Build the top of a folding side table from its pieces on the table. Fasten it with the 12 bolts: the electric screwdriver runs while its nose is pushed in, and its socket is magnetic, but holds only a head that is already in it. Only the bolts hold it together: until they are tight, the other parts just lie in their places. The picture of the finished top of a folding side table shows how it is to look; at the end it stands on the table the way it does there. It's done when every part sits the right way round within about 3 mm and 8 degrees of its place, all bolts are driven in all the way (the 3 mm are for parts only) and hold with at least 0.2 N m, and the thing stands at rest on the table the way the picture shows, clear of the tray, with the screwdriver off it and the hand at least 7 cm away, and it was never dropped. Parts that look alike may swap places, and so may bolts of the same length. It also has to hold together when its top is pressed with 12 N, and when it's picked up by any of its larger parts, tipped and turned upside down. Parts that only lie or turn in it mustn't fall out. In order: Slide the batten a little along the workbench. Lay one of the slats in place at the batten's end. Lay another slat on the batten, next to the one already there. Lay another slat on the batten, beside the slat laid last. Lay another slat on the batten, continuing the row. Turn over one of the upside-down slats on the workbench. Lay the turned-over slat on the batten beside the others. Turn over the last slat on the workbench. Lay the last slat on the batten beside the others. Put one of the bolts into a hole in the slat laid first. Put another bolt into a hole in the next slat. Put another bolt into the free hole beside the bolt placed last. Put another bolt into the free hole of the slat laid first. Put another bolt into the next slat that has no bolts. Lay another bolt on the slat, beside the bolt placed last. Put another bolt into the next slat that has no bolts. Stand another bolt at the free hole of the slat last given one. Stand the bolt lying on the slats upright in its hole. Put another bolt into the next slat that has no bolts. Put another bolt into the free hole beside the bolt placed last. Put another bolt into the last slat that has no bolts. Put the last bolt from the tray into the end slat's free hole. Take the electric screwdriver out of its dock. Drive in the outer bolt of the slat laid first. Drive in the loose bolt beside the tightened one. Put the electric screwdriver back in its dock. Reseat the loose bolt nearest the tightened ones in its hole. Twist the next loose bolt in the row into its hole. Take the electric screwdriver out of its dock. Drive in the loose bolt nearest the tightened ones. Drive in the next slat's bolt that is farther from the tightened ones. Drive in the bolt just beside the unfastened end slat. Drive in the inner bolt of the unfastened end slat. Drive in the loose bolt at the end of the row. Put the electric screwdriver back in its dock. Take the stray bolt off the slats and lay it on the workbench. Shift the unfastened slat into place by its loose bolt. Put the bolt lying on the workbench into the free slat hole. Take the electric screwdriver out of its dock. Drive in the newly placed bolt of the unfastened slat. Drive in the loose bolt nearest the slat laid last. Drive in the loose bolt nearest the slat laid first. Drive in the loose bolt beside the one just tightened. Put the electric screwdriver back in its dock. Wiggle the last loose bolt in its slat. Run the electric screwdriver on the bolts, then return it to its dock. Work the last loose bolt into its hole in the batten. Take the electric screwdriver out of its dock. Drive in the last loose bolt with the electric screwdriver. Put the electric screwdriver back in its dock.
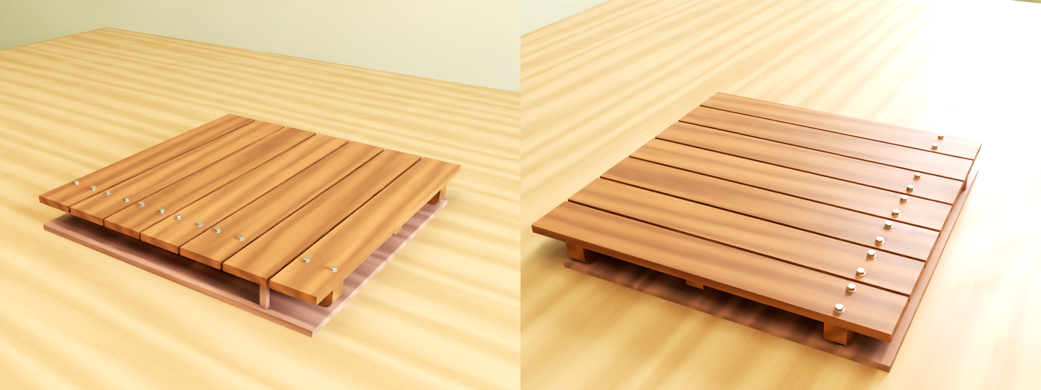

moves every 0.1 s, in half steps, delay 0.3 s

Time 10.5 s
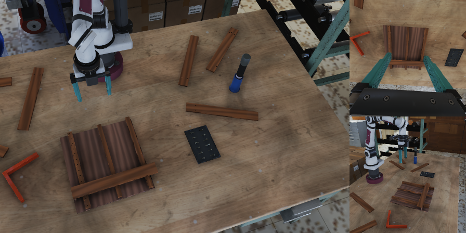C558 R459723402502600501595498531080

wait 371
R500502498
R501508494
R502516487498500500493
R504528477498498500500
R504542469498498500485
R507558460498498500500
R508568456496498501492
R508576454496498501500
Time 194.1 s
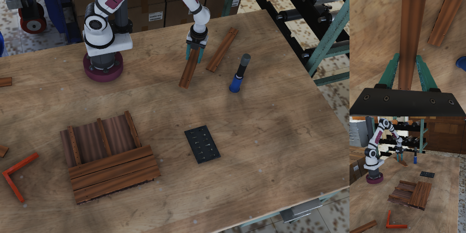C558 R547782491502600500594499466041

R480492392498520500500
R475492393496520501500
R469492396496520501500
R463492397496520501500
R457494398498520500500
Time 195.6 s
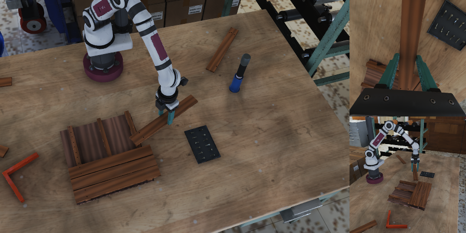C558 R510777412502600500561499421041

R405504446498518502500
R402504453498520502500
R401506459498518502500
R404508465500516502500
R414514473500516502500
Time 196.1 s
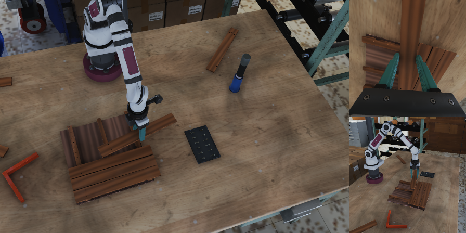C558 R487778398502600499547498412041

R429522480498514502500
R449528487498510502500
R468530494
R483528497498502502500
R494522499
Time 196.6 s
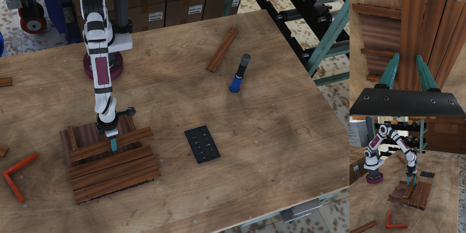C558 R467782391502600499536498407041

R500514500
hold
R500502500
hold
hold
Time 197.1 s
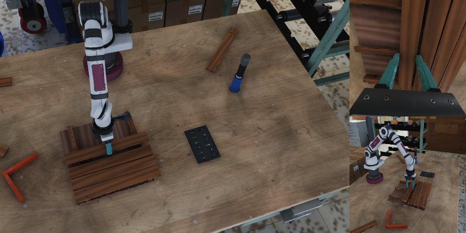C558 R465787391501600498535498406041

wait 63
R502502498
R503506493
R503510491
R503510491
R501508494
hold
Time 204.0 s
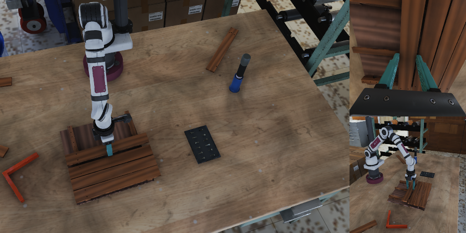C558 R465789390501600498535498406041

R500502500
hold
hold
hold
hold
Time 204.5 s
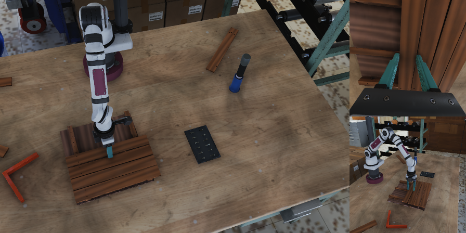C558 R465790389501600498535498406041

hold
R500500500500500500514
R500500500500500500509
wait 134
R500494500
R500490500
R500482500
R498476500
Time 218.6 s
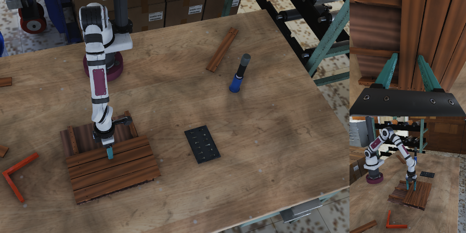C558 R465789389501600498535498406050

R489470496
R478470492500500500504
R461474487
R442476482500502500503
R423482477
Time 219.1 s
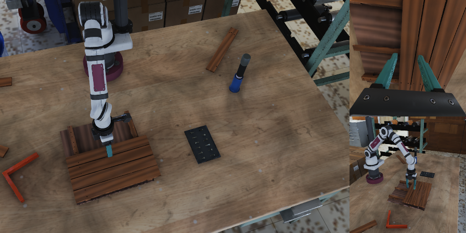C558 R463784388501600498535498406050

R409490478498502502500
R399494482498502502500
R396494486498502502500
R395496491498502502500
R396496497498502502504
